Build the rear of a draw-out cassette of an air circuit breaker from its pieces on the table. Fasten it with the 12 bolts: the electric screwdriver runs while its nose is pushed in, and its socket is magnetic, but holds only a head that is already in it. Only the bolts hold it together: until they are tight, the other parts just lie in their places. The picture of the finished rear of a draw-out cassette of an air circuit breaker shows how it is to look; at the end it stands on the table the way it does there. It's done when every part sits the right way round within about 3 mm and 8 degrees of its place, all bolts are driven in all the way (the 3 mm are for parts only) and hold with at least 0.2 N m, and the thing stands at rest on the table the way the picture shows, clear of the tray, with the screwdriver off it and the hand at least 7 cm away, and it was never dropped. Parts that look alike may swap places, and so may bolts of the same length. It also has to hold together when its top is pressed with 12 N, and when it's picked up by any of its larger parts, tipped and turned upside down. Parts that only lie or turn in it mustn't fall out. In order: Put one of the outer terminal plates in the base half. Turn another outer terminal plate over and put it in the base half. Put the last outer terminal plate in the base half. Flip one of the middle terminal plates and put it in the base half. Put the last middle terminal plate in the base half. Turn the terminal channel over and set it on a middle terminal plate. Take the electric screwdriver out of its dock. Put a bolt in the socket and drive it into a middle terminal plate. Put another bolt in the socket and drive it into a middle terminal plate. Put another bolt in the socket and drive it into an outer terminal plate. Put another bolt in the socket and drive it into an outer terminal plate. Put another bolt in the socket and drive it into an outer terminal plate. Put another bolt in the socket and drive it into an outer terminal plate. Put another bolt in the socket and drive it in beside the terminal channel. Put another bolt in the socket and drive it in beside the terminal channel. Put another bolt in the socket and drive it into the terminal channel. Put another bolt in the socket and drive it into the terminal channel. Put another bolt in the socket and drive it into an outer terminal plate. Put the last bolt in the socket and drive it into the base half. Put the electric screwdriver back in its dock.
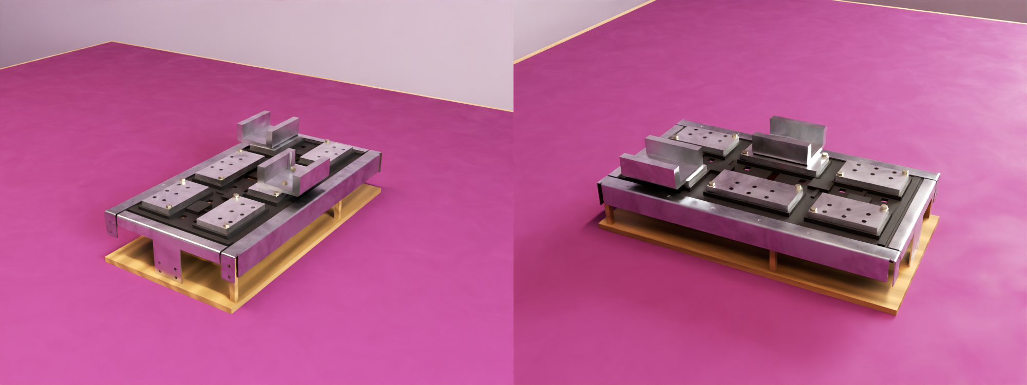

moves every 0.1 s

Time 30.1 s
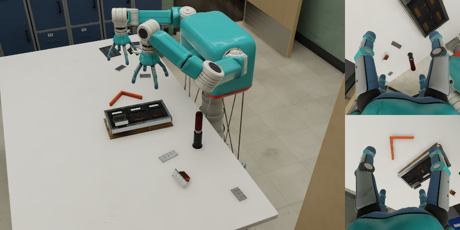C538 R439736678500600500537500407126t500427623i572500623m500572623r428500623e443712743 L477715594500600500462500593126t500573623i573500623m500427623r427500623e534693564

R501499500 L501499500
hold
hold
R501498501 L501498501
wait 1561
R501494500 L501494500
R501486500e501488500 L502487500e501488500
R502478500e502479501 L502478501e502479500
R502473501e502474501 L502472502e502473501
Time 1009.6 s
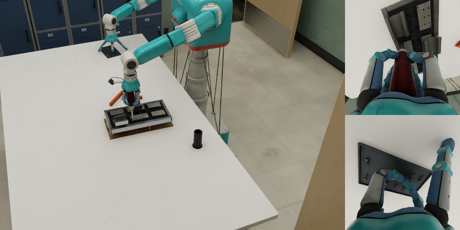C538 R403804819500600500514500401000t500495612i590500614m500505612r411500614e448742874 L453763619498600500427498569026t500521622i520500622m500481622r481500622e517688646

Ri501500499r502500502 Lt502470480i460508467m511529481r528511483
Rt500509493m500486488 Lt502470480i460508467m511529481r528511483
Rt500509492m500485487r502500501 Lt502470480i460508467m511529481r528511483
Rt500510491m500484486 Lt502470480i460508467m511529481r528511483
Ri501500499m500484485 Lt502470480i460508467m511529481r528511483
Rt500511490m500483484r501500501 Lt502470480i460508467m511529481r528511483
Rr502500501 Lt502470480i460508467m511529481r528511483
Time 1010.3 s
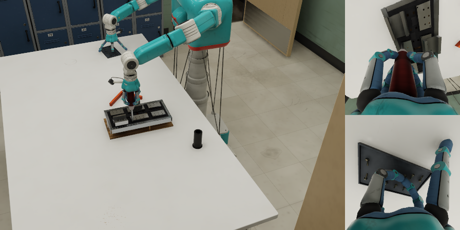C538 R403804819500600500514500401000t500495611i587500616m500505612r414500616e448742874 L453763619498600500427498569026t500521622i520500622m500481622r481500622e517688646

Rm500482483 Lt502470480i460508467m511529481r528511483
Rt500512489i502500498m500481482r502500501 Lt502470480i460508467m511529481r528511483
Rm500481481r501500501 Lt502470480i460508467m511529481r528511483
Rr501500501 Lt502470480i460508467m511529481r528511483
Rt500510492m500484486 Lt502470480i460508467m511529481r528511483
Rt500507494i504500497m500488490r499500500 Lt502470480i460508467m511529481r528511483
Rt500504496i505500496m500492493r498500498 Lt502470480i460508467m511529481r528511483
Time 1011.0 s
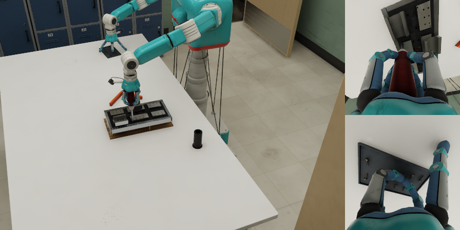C538 R403804819500600500514500401000t500495611i585500617m500505611r416500618e448742874 L453763619498600500427498569026t500521622i520500622m500481622r481500622e517688646

Rt500503497i506500495m500493495r496500497 Lt502470480i460508467m511529481r528511483
Ri507500495r495500497 Lt502470480i460508467m511529481r528511483
Rt500504497m500494495r495500497 Lt502470480i460508467m511529481r528511483
Rm500493495r497500498 Lt502470480i460508467m511529481r528511483
Rt500505496m500492494r497500498 L501506501t502470480i460508467m511529481r528511483
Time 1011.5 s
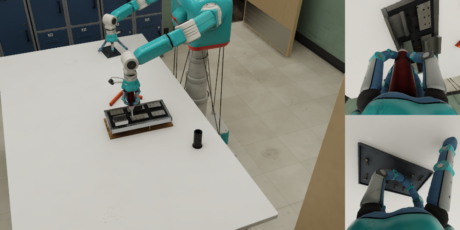C538 R403804819500600500514500401000t500495611i591500613m500504611r412500615e448742874 L453763619498600500427498569026t500521622i520500622m500481622r481500622e517688646

Rt500506496m500491493 L501505501t502470480i460508467m511529481r528511483
Rt500506495m500490492 L502502501t502470480i460508467m511529481r528511483
Rt500507495r498500498 L502499500t502470480i460508467m511529481r528511483
Rt500507494i499500500m500489491 L502494500t502470480i460508467m511529481r528511483
Rt500508494m500488490 L501489500t502470480i460508467m511529481r528511483
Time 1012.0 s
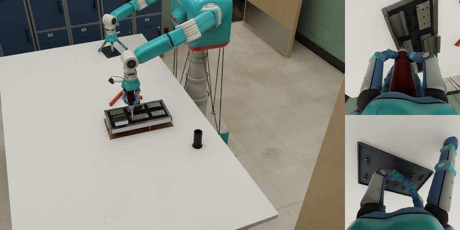C538 R403804819500600500514500401000t500495611i591500613m500504611r411500615e448742875 L453761619498600500428498569026t500521622i521500622m500481622r481500622e518687646

Rt500508493i499500501m500487489r498500499 L501485500t502470479i460508466m511529480r528511482
Rt500509493i496500503 L501479500t502470479i460508466m511529480r528511482
Rt500509492m500486487r498500498 L501482501t502470479i460508466m511529480r528511482
Ri498500502m500485487 L501488501t502470480i460508466m511529481r528511482
Rt500510492i498500501r501500501 L501493501t502470480i460508466m511529481r528511482
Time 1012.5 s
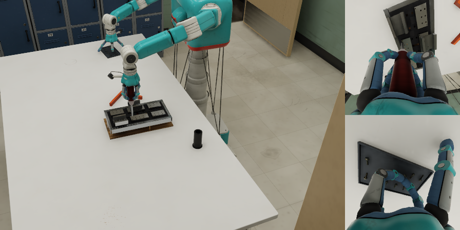C538 R403804819500600500514500401000t500495611i588500615m500504611r410500614e448742875 L453755619498600501428498569026t500521622i520500622m500481622r481500622e519684646

Rm500485486r504500503 Lt502470479i460508466m511529480r528511482
Rt500510491i499500500r504500503 Lt502470479i460508466m511529480r528511482
Rt500508493i498500501m500486488r501500501 Lt502470479i460508466m511529480r528511482
Rt500506495i499500501m500490492 Lt502470480i460508466m511529481r528511482
Rt500503497i501500500m500494495r498500498 Lt502470480i460508466m511529481r528511482
Ri503500498r496500497 Lt502470480i460508466m511529481r528511482
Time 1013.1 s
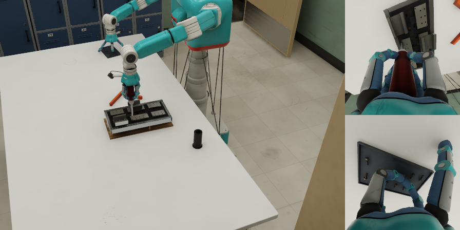C538 R403804819500600500514500401000t500495611i586500616m500504611r412500615e448742875 L453754619498600501428498569026t500521622i520500622m500481622r481500622e519684646

Ri503500497r496500497 Lt502470479i460508466m511529480r528511482
Ri503500498 Lt502470479i460508466m511529480r528511482
Ri503500498m500494496r497500497 Lt502470480i460508466m511529481r528511482
Lt502470480i460508466m511529481r528511482
Lt502470480i460508466m511529481r528511482
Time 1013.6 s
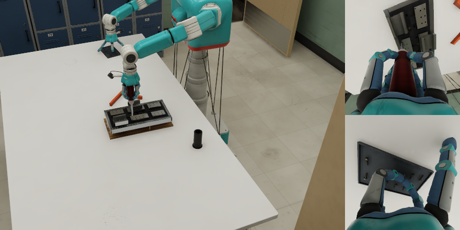C538 R403804819500600500514500401000t500495611i590500614m500504611r409500613e448742875 L453754619498600501428498569026t500521622i520500622m500481622r481500622e519684646

Lt502470479i460508466m511529480r528511482
Lt502470479i460508466m511529480r528511482
Rr496500497 Lt502470480i460508466m511529481r528511482
Lt502470480i460508466m511529481r528511482
Lt502470480i460508466m511529481r528511482
Lt502470480i460508466m511529481r528511482
Lt502470480i460508466m511529481r528511482
